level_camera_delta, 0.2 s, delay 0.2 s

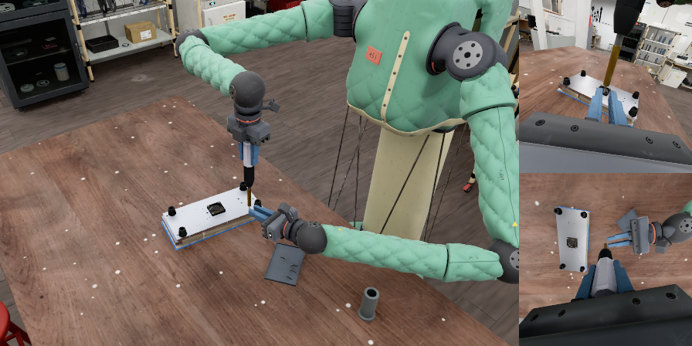R -29 720 977, 0 100 0, 76 0 -65, 29. L -13 908 964, -75 13 65, 65 0 76, 12. Base. Camera 1061, 0 62 78, 100 0 0

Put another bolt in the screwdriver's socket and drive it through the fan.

R471516537500544500490 L531517466481500477497 B500500500
